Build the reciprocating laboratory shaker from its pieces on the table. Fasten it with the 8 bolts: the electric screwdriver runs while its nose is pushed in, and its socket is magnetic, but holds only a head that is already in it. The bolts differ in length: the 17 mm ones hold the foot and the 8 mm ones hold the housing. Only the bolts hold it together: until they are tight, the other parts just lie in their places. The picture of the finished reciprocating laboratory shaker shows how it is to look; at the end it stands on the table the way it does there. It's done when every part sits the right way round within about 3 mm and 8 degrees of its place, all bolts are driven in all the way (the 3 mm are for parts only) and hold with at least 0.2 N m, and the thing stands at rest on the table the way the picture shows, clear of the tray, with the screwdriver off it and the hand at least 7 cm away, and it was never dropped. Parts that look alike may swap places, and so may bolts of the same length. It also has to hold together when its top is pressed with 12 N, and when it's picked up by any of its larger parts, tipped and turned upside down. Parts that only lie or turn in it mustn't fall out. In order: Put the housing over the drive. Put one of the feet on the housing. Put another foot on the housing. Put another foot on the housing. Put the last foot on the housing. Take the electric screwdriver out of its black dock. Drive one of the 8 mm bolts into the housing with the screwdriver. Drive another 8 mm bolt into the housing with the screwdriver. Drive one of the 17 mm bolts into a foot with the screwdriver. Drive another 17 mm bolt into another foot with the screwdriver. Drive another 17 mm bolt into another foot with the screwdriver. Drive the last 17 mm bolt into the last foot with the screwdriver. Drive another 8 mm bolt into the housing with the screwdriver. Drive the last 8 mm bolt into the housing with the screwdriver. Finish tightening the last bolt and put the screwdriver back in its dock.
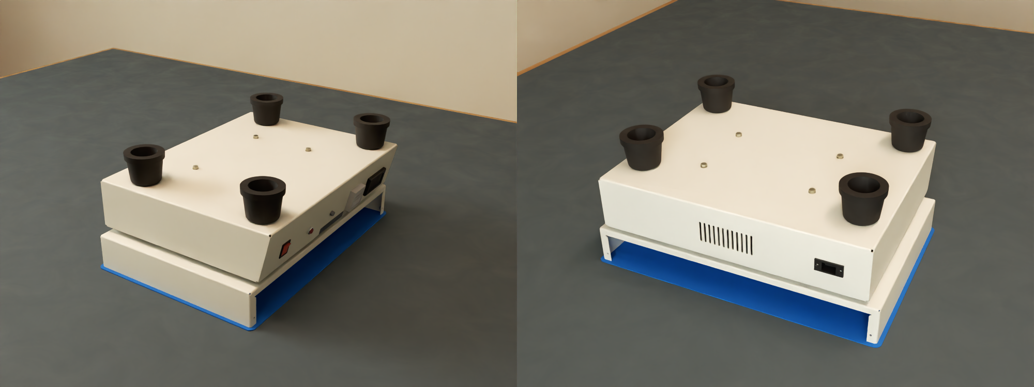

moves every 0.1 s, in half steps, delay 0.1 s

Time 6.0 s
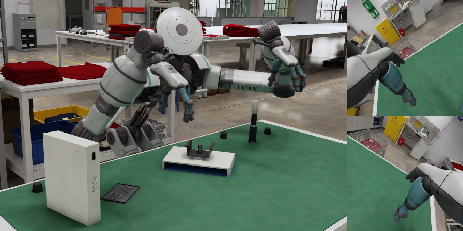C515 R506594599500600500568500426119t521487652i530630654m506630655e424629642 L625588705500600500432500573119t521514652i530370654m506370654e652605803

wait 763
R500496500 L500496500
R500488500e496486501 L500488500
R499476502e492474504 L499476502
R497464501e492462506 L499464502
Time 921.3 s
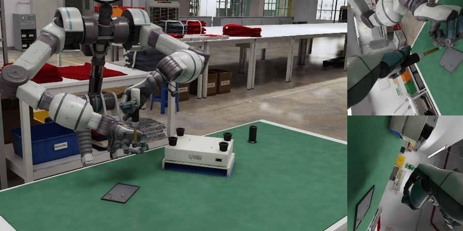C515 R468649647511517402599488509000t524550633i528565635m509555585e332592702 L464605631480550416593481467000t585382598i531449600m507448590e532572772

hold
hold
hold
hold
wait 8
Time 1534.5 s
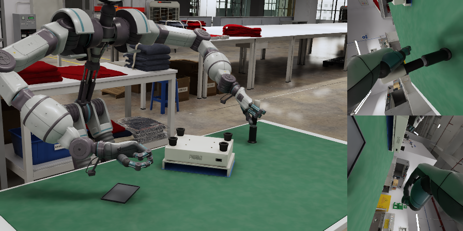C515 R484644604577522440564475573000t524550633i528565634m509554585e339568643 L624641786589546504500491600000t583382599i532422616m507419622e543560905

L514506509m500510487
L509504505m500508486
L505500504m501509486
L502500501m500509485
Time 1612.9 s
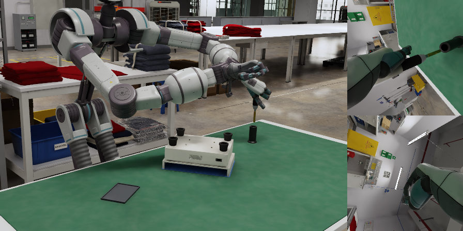C515 R586569661497501400593464497000t524550633i528565634m509554585e458603687 L624618796556547568433478571000t585383598i532442600m507446590e554562886

R536496555523512533500e572442543
R537496553523512533500e570418530
R533498551523510533500e564410522
R528498549523506533500e555410519
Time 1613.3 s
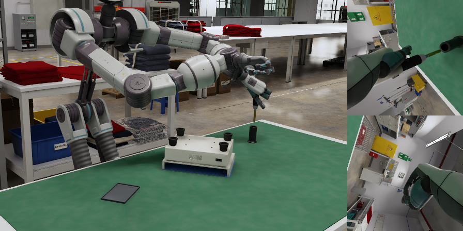C515 R593569673485514402598491484000t524550633i528565634m509554585e473589694 L625618796556547568433478571000t585383598i532442600m507446590e554562886

R518502546523500533500e539420509
R505504542523496531500e524428498
R490514537523490531500e508442482
R481516532523488533500e499448472
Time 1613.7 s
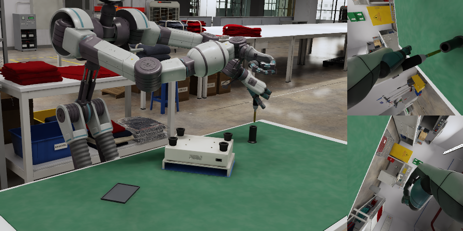C515 R595571683483524404598516487000t524550633i528565634m509554585e478574694 L625618796556547568433478571000t585383598i532442600m507446590e554562886

R475520530523486533500e496450469
R472520533523486533500e495448471
R472518533523486531500e494446473
R472520533523486531500e497446478
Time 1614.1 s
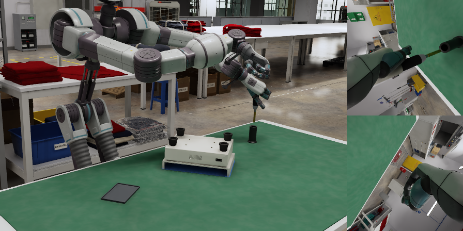C515 R590575688486531406593537498000t524550633i528565634m509554585e477564688 L625618795556547568433478571000t585383598i532442600m507446590e554562886

R472522533523486531500e496446480
R472520533523486531500e496446482 L500498500
R474520533521482530500e493456483
R474522533522480529500
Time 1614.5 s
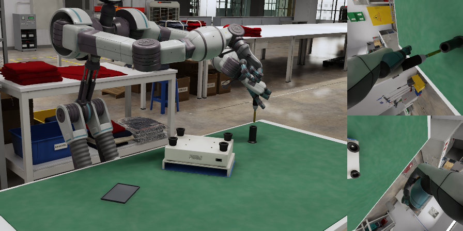C515 R584581696488542410580558517000t524550633i528565634m509554585e476553684 L625618796556547568433478571000t585383598i532442600m507446590e554562886

R475522532521476524500
R474522527522474522500
R475520525520472522500e484512480
R474518527520470522500
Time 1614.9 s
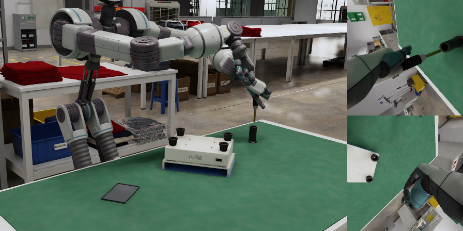C515 R580585702496551414566566536000t524550633i528565634m509554585e474555681 L625618796556547568433478571000t585383598i532442600m507446590e554562886

R476518528520470522500
R476518528518472521500
R476518528518472521500
R474518527518470521500
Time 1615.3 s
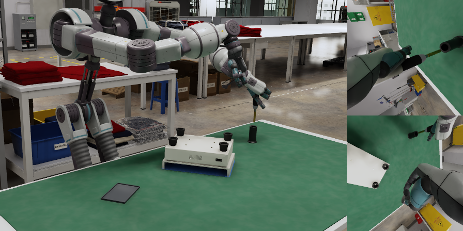C515 R574590709505562422542569558000t524550633i528565634m509554585e471558678 L625618796556547568433478571000t585383598i532442600m507446590e554562886

R476518526520470522500
R476520526520472522500e494504494
R480518523517476518500e494486492
R481514519514478515500
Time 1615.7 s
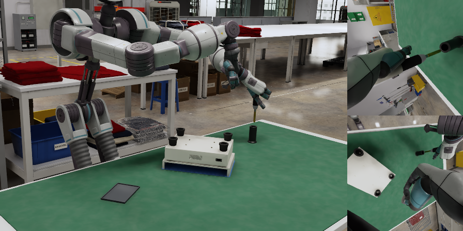C515 R570594714510572431521566572000t524550633i528565634m509554585e470559677 L625618796556547568433478571000t585383598i532442600m507446590e554562886

R487510514511484512500
R490510511509490510500
hold
R497502501501498503500
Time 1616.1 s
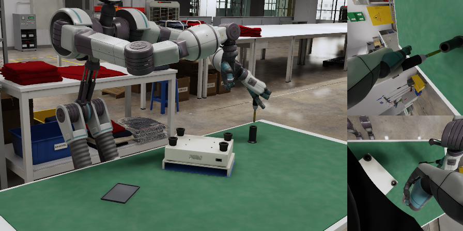C515 R568596717511577438508562578000t524550633i528565634m509554585e470559677 L625618796556547568433478571000t585383598i532442600m507446590e554562886

hold
R498500499500500500500
hold
hold
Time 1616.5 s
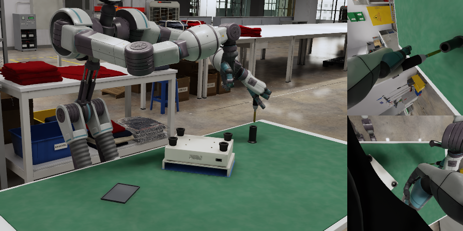C515 R568596717511577438508562578000t524550633i528565634m509554585e470559677 L625618796556547568433478571000t585383598i532442600m507446590e554562886

hold
R500500500
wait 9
R499500497
R497496490505500497500
R493494478511500498500
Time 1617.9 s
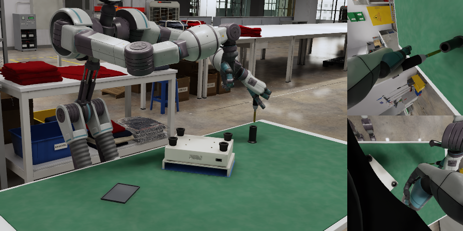C515 R568596717512578438508561579000t524550633i528565634m509554585e469560676 L625618796556547568433478571000t585383598i532442600m507446590e554562886

R486490459518500496500e464510463
R483488444525500494500
R481484426533500490500
R480484417537500489500
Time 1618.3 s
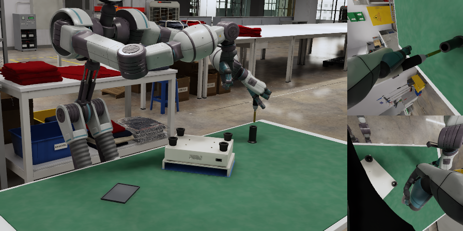C515 R564593705516588455511543589000t524550633i528565634m509554585e460563668 L625618796556547568433478571000t585383598i532442600m507446590e554562886

R481488420535500491500
R484490434530500493500
R489494456521500494500
R493496472512500496500
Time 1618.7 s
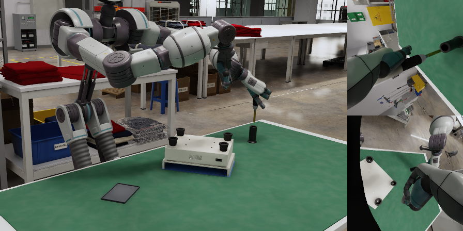C515 R562592694520594472512526596000t524550633i528565634m509554585e450569661 L625618795556547568433478571000t585383598i532442600m507446590e554562886

R498498489
R499498496502500501500
R500498500
hold
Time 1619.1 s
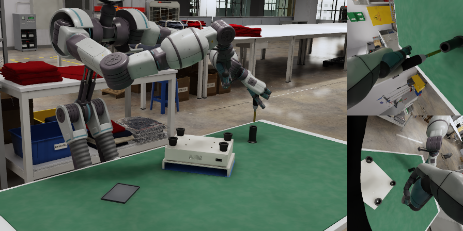C515 R562592693521594474512523596000t524550633i528565634m509554585e450570660 L625618796556547568433478571000t585383598i532442600m507446590e554562886

hold
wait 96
R498500499
R493502496500504500500
R487502489501508498500 L498500499497500501500
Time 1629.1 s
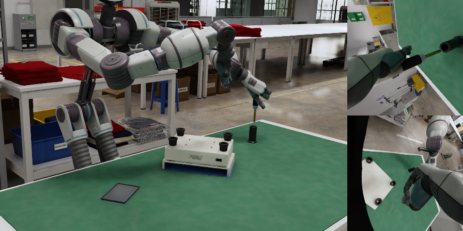C515 R561592692520594474513524596000t524550633i528565634m509554585e449570660 L625618796556547568433478571000t585383598i532442600m507446590e554562886

R474504476503516499500e465508478 L497504497
R463506466504524499500 L497506497497500503500
R450510454507532498500 L497512497
R444510447508536496500 L498520499
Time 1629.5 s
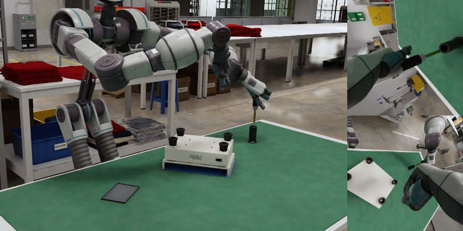C515 R554593686517595474528521594000t524550633i528565634m509554585e440573654 L624620795556549567433479571000t585383598i532442600m507446590e554563886

R438512441508540496500 L498532499
R437514443510540497500 L501538498
R438518441510540497500e410520467 L500548500497500501500e501510492
R438518441509538499500 L500558500
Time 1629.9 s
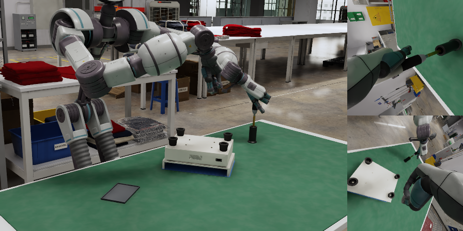C515 R543596676513596475551515585000t524550633i528565634m509554585e422578647 L624626795556549567433479571000t585383598i532442600m507446590e554565885

R438514439507538498500 L499562502
R438512439507540498500 L497564501
R438512441508540496500 L497552501
R438510441508540496500 L500540500500500500500i500501496m500500495
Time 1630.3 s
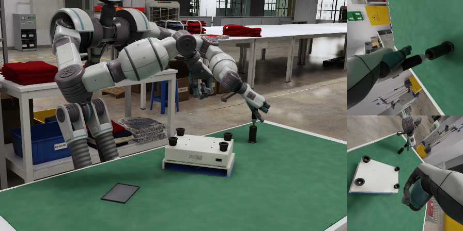C515 R531598663507597477573511567000t524550633i528565634m509554585e404581643 L624639795555549567433479571000t585383598i532442600m507446590e554570883

R435512442507540498500 L499526502i500498502m500498504
R438508441507540498500 L496514499i500488513m500485522
R439510443507538498500e416498493 Li501474523m500464541
R439512443508538496500 L498502499i501473520m499461537
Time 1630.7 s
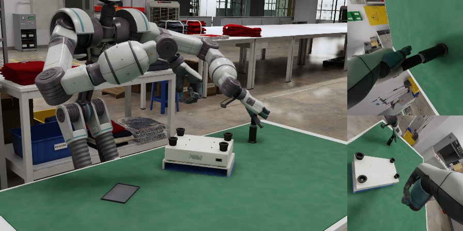C515 R518601651503598481589506545000t524550633i528565634m509554585e387583640 L624644795555549567433479571000t584382599i532435609m508439604e554571882

R439512443508540496500 L500502500i501482511m499472520
R440516442507540498500 Li500488504m501487505
R440510442507540498500
R440510442507540498500
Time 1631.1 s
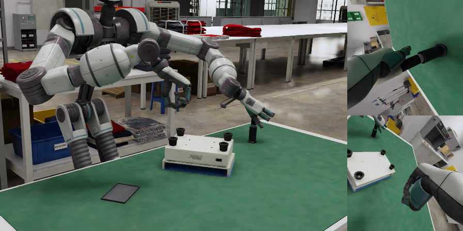C515 R504603638500599486599502515000t524550633i528565634m509554585e371582640 L624644795555549567433479571000t583382599i532409626m507404633e554571882

R438510441508540496500
R437512443508540496500
R437514443507540498500e430482506
R436514445507538498500
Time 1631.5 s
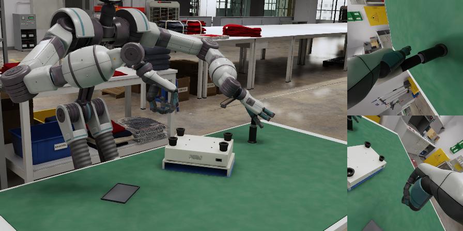C515 R491606627499600492599500486000t524550633i528565634m509554585e356580642 L624644795555549567433479571000t583382599i532408626m507404633e554571882

R439514443507538498500
R439514443507540498500
R444510447505538497500
R450508454505532497500
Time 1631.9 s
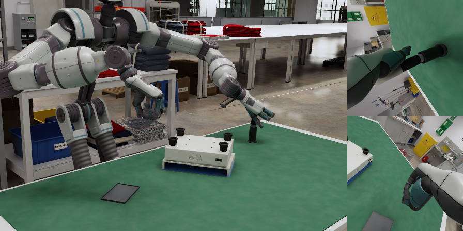C515 R479609615500600498592500460000t524550633i528565634m509554585e344577644 L624644795555549567433479571000t583382599i532408626m507404633e554571882

R462506464504522499500
R473506474502516501500
R487502487500508500500
hold
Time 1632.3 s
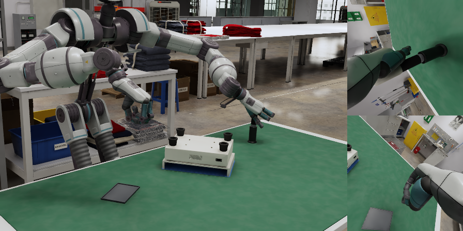C515 R473610610500600500586500449000t524550633i528565634m509554585e339575645 L624644795555549567433479571000t583382599i532408626m507404633e554571882

hold
hold
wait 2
L499500497
L499498496
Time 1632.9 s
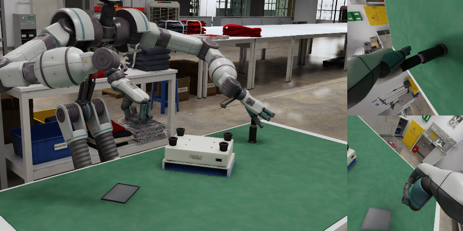C515 R473610610500600500586500449000t524550633i528565634m509554585e339575645 L624644795555549567433479571000t583382599i532408626m507404633e554571882

L498496489
L496494482
L493490472e510500478
L492486461
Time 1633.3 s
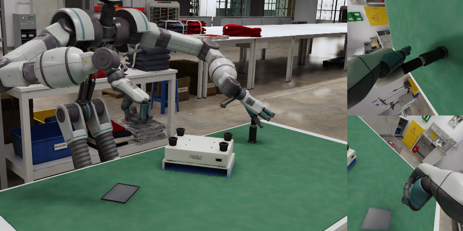C515 R473610610500600500586500449000t524550633i528565634m509554585e339575645 L623643792555549567433479571000t583382599i532408626m507404633e555572880

L493482453
L489484452
L491484459
L494488468
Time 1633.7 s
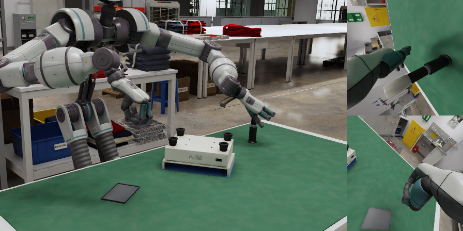C515 R473610610500600500586500449000t524550633i528565634m509554585e339575645 L621640782555549567433479571000t583382599i532408626m507404633e557573873

L498492482
hold
hold
hold
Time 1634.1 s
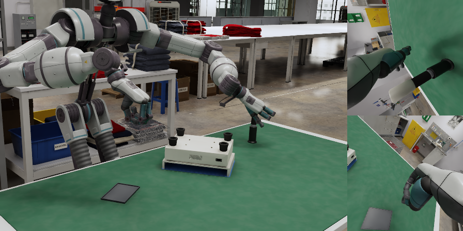C515 R473609610500600500586500449000t524550633i528565634m509554585e339575645 L621639780555549567433479571000t583382599i532408626m507404633e558574871

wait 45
R501504496
R502514488500496500500
R503528478500492500500
R506544464500488500500
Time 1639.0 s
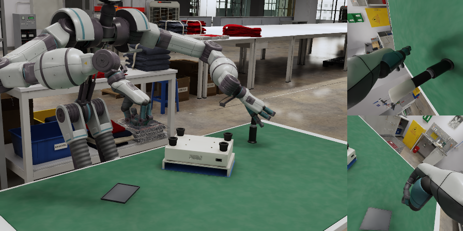C515 R473613607500600500588500452000t524550633i528565634m509554585e340576645 L621639780555549567433479571000t583382599i532408626m507404633e558574871

R507558454500482500500
R510568446500478500500
R510572440500476500500
R509578437500476500500e534526499
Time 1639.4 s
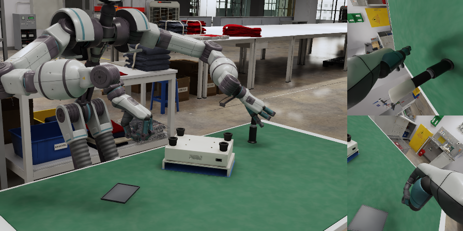C515 R475627596499600500594501466000t524550633i528565634m509554585e345581645 L621639780555549567433479571000t583382599i532408626m507404633e558574871

R507580435499476497500
R511580436499476497500
R510574440498478499500
R509562448498480499500
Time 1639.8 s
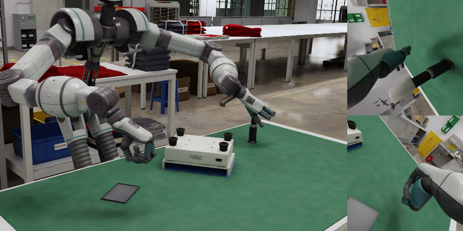C515 R477643583500600501598500483000t524550633i528565634m509554585e355588645 L621639780555549567433479571000t583382599i532408626m507404633e558574871

R505546460498484499500
R505534472500490500500
R503518484499494502500
R502508494497498501500
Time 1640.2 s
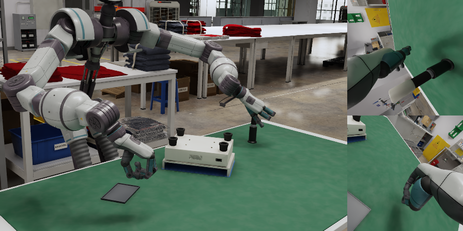C515 R478649578500600501599500489000t524550633i528565634m509554585e363591645 L621639780555549567433479571000t583382599i532408626m507404633e558574871

hold
hold
hold
hold
hold
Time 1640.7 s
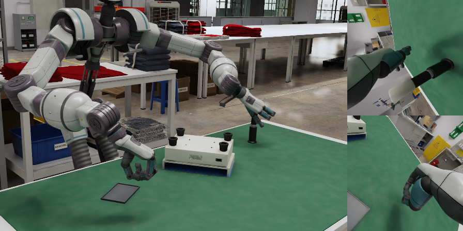C515 R478649578500600500599500489000t524550633i528565634m509554585e362591645 L621639780555549567433479571000t583382599i532408626m507404633e558574871

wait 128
Rt500497504i499503504
Rt498480517i495525519m500500503
Rt495450521i493554520m499501505
Rt495446514i495558511m499500507
Rt500460503i499538499
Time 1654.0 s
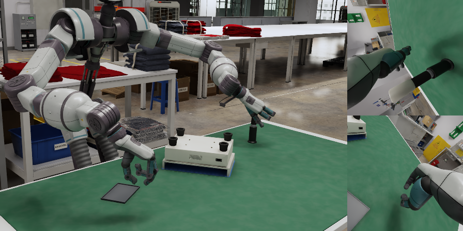C515 R478649578500600500599500489058t520507655i521615656m508554590e362591645 L621639780555549567433479571000t583382599i532408626m507404633e558574871

Rt502480497m500500503
hold
Rt500496499
hold
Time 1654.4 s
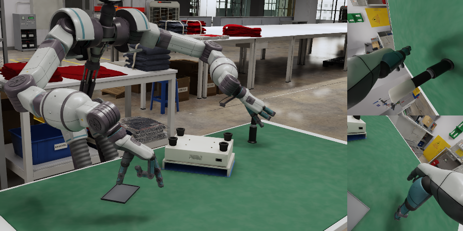C515 R478649578500600500599500489084t522487652i522629653m508554593e362591645 L621639780555549567433479571000t583382599i532408626m507404633e558574871

hold
hold
hold
hold
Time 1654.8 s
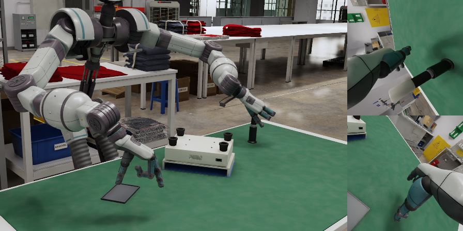C515 R478649578500600500599500489085t521486652i522629653m508554593e362591645 L621639780555549567433479571000t583382599i532408626m507404633e558574871

hold
hold
hold
hold
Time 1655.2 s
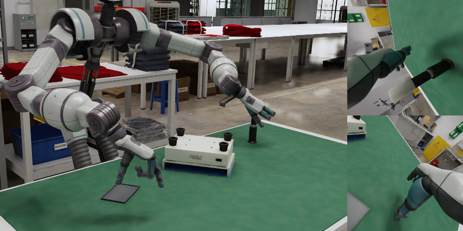C515 R478649578500600500599500489085t521486652i522629653m508554593e362591645 L621639780555549567433479571000t583382599i532408626m507404633e558574871

done
